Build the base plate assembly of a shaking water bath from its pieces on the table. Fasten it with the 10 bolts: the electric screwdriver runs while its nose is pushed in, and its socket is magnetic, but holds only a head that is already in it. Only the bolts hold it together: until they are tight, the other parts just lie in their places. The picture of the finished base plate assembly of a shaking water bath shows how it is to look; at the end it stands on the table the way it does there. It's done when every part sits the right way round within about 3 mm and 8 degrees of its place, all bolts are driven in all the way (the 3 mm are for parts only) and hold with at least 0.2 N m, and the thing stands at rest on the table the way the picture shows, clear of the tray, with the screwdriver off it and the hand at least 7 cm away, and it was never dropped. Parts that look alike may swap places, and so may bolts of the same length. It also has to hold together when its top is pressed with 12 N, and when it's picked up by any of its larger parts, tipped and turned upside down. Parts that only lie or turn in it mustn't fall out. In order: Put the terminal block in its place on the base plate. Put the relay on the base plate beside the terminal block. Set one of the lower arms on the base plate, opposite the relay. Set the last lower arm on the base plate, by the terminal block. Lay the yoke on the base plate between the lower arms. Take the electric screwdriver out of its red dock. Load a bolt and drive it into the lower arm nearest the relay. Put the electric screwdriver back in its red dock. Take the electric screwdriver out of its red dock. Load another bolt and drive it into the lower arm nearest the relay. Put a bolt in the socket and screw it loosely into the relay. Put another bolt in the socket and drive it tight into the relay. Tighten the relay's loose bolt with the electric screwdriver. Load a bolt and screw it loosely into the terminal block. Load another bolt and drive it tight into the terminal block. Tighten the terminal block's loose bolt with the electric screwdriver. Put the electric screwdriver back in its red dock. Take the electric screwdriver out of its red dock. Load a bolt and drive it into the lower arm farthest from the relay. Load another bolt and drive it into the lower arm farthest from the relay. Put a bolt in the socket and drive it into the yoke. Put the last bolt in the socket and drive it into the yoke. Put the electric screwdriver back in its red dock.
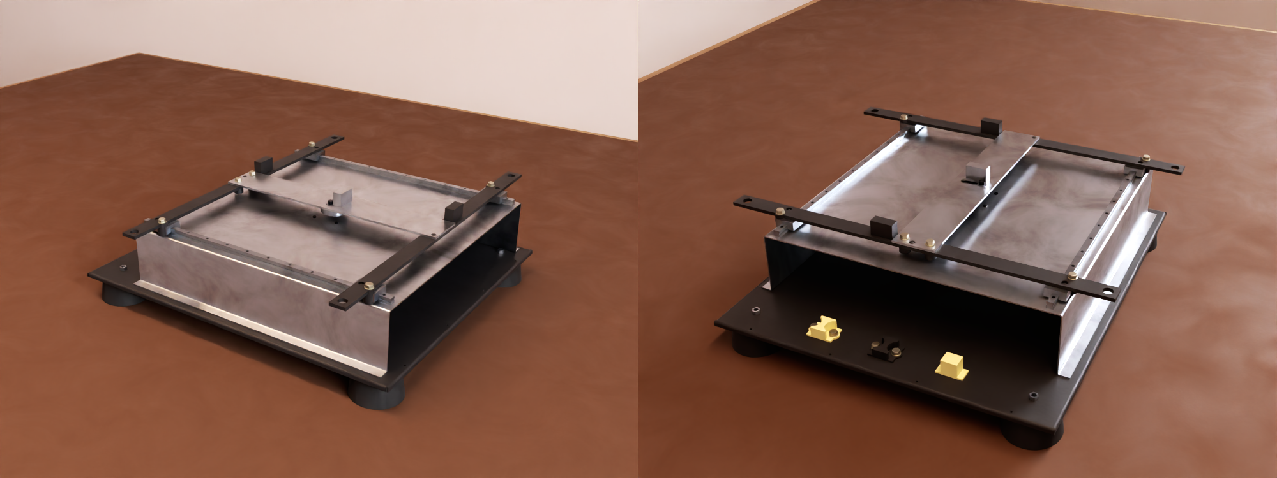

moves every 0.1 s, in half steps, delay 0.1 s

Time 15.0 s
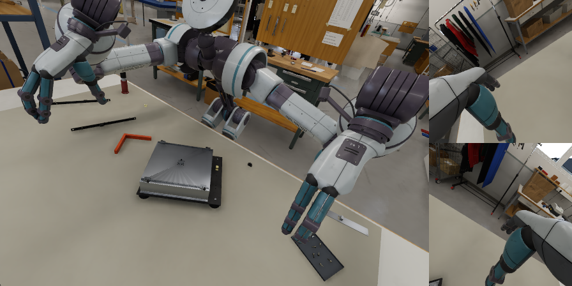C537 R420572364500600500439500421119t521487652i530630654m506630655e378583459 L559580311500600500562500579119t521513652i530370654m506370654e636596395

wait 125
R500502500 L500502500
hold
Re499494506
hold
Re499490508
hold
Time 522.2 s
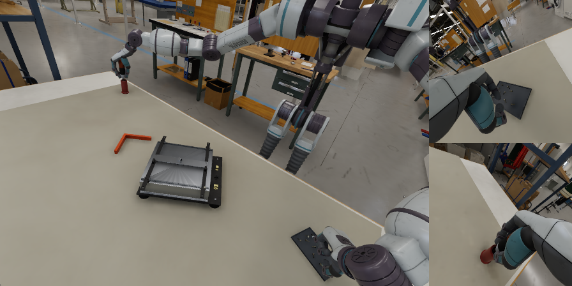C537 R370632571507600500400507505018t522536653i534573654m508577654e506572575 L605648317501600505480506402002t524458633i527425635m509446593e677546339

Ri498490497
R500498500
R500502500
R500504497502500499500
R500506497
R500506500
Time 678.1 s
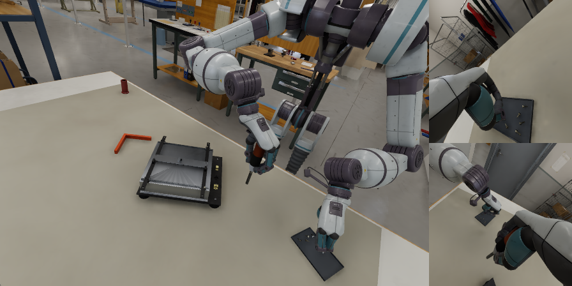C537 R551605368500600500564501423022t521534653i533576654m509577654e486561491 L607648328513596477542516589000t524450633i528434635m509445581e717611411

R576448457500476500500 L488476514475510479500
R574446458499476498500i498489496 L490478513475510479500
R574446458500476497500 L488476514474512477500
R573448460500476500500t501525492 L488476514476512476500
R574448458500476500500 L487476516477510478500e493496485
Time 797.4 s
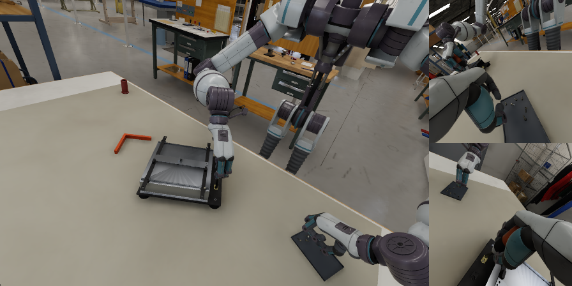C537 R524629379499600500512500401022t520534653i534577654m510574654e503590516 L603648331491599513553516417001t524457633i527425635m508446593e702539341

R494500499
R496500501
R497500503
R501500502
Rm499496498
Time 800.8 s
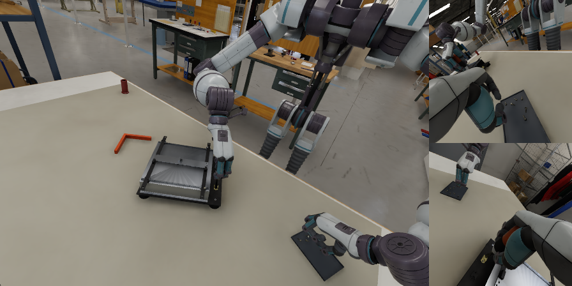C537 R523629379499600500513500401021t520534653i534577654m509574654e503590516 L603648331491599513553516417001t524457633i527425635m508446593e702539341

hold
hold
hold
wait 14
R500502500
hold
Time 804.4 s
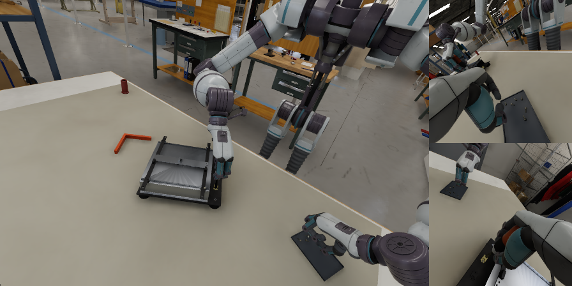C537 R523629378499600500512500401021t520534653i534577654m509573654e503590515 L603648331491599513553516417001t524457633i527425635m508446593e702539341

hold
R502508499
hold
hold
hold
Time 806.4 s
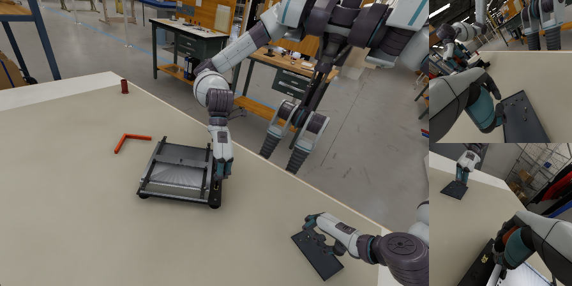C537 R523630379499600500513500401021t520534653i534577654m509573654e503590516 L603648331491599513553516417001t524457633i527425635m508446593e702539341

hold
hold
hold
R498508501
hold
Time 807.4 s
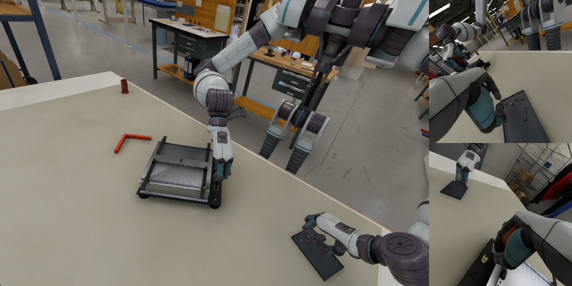C537 R523630378500600500513500401021t520534653i534577654m509573654e503590515 L603648331491599513553516417001t524457633i527425635m508446593e702539341

hold
hold
hold
hold
hold
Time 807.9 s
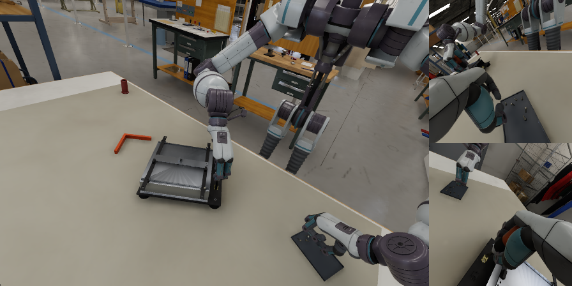C537 R523630378500600500513500401021t520534653i534577654m509573654e503590516 L603648331491599513553516417001t524457633i527425635m508446593e702539341

hold
hold
hold
hold
hold
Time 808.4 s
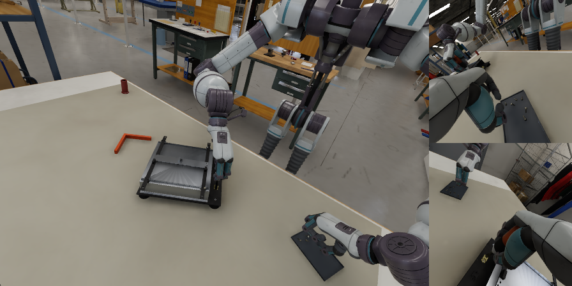C537 R523630378500600500513500401021t520534653i534577654m509573654e503590516 L603648331491599513553516417001t524457633i527425635m508446593e702539341

hold
hold
hold
hold
hold
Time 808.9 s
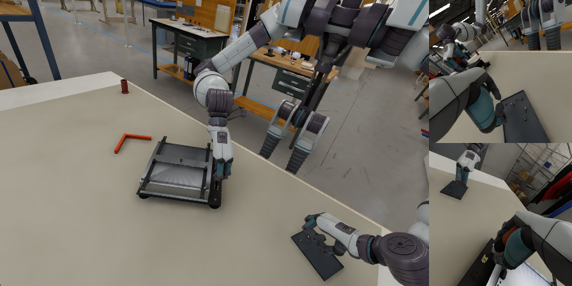C537 R523630378500600500513500401021t520534653i534577654m509573654e503590516 L603648331491599513553516417001t524457633i527425635m508446593e702539341

hold
hold
hold
hold
hold
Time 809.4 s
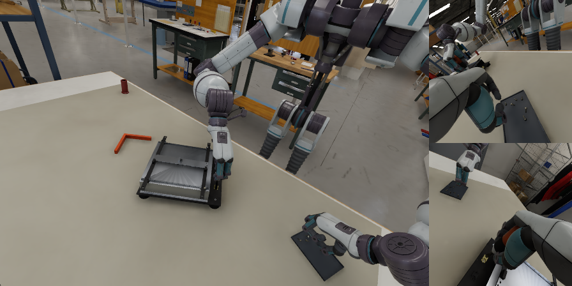C537 R523630378500600500513500401021t520534653i534577654m509573654e503590516 L603648331491599513553516417001t524457633i527425635m508446593e702539341

hold
hold
hold
hold
hold
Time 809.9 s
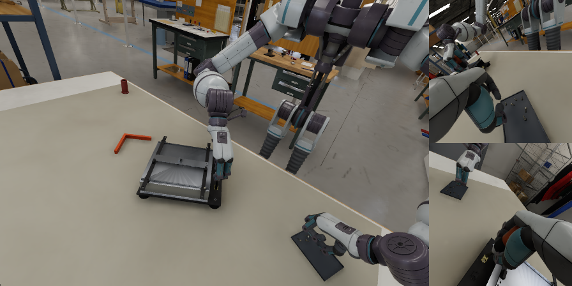C537 R523630378500600500513500401021t520534653i534577654m509573654e503590516 L603648331491599513553516417001t524457633i527425635m508446593e702539341

hold
hold
hold
hold
hold
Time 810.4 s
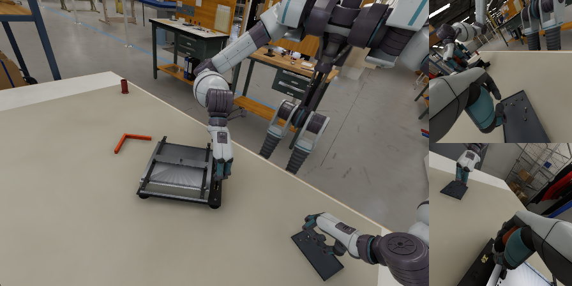C537 R523630378500600500513500401021t520534653i534577654m509573654e503590516 L603648331491599513553516417001t524457633i527425635m508446593e702539341

hold
hold
hold
hold
hold
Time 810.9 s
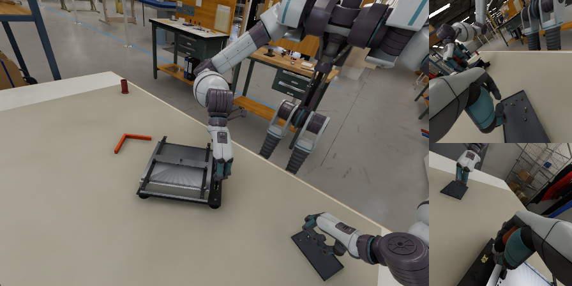C537 R523630378500600500513500401021t520534653i534577654m509573654e503590516 L603648331491599513553516417001t524457633i527425635m508446593e702539341

hold
hold
hold
hold
hold
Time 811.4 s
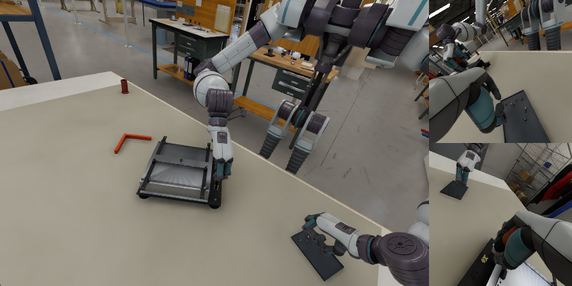C537 R523630378500600500513500401021t520534653i534577654m509573654e503590516 L603648331491599513553516417001t524457633i527425635m508446593e702539341

hold
hold
Rt506524493
hold
hold
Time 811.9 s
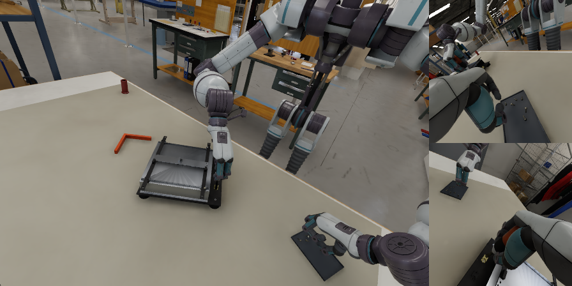C537 R523630378500600500513500401021t520534653i534577654m509573654e503590516 L603648331491599513553516417001t524457633i527425635m508446593e702539341

hold
hold
hold
hold
hold
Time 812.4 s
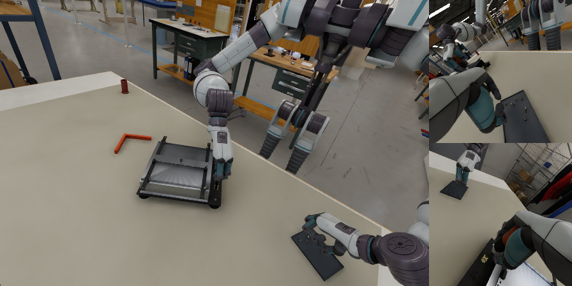C537 R523630378500600500513500401021t520534653i534577654m509573654e503590516 L603648331491599513553516417001t524457633i527425635m508446593e702539341

hold
hold
hold
hold
R500508500
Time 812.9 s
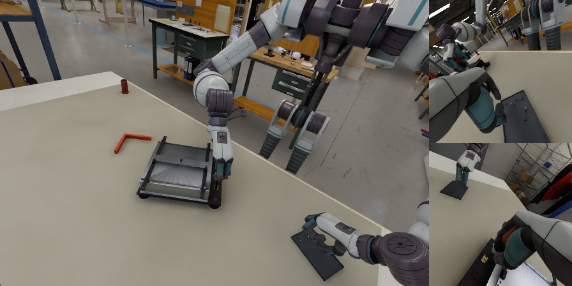C537 R523630378500600500513500401021t520534653i534577654m509573654e503590516 L603648331491599513553516417001t524457633i527425635m508446593e702539341

R500510500
hold
Rt510524493m500495498
Rt515523494m500493498
hold
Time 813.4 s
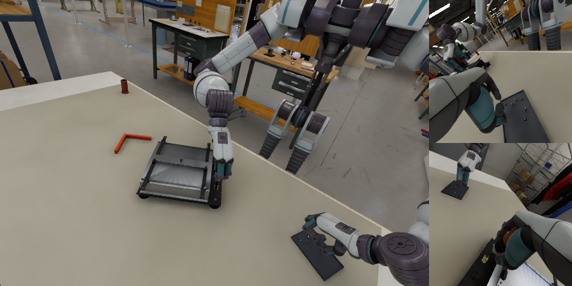C537 R523631378499600500513500401021t518534653i534577654m509574654e503590516 L603648331491599513553516417001t524457633i527425635m508446593e702539341

R500508503t509524493m500496499
Rt506525493m500497499
R501508502
hold
R500510500
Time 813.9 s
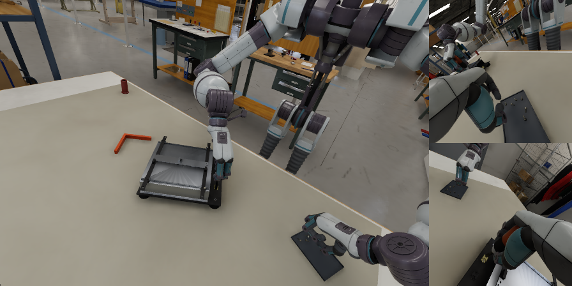C537 R523631379499600500513500401021t521533653i534577654m509573654e503590516 L603648331491599513553516417001t524457633i527425635m508446593e702539341

hold
hold
hold
hold
hold
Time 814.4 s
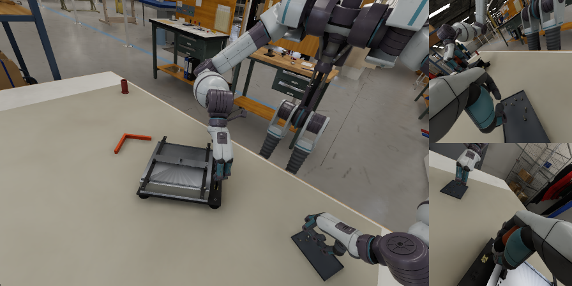C537 R523631378499600500513500401021t521533653i534577654m509573654e503590516 L603648331491599513553516417001t524457633i527425635m508446593e702539341

hold
hold
hold
hold
hold
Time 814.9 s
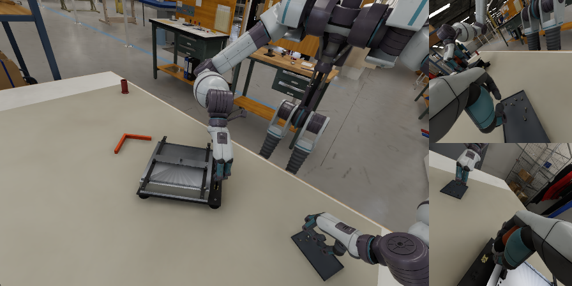C537 R523631378499600500513500401021t521533653i534577654m509573654e503590516 L603648331491599513553516417001t524457633i527425635m508446593e702539341

hold
hold
hold
Rt505524493
hold
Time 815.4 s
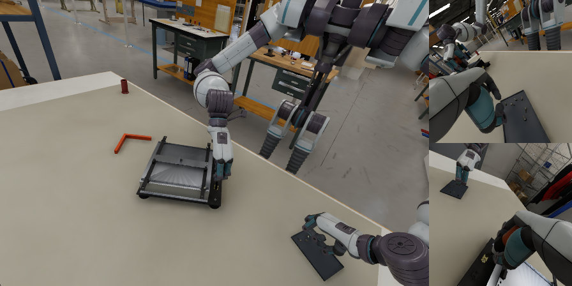C537 R523631378499600500513500401021t521533653i534577654m509573654e503590516 L603648331491599513553516417001t524457633i527425635m508446593e702539341

hold
hold
hold
hold
hold
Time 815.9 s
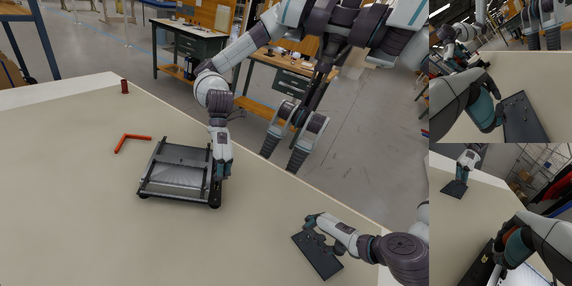C537 R523631378499600500512500401021t521533653i534577654m509573654e503590516 L603648331491599513553516417001t524457633i527425635m508446593e702539341

hold
hold
hold
hold
hold
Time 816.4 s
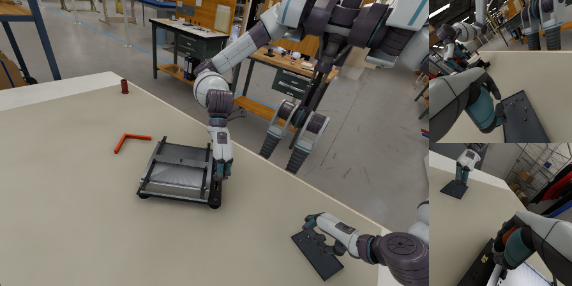C537 R523631378499600500512500401021t521533653i534577654m509573654e503590516 L603648331491599513553516417001t524457633i527425635m508446593e702539341

hold
hold
hold
hold
hold
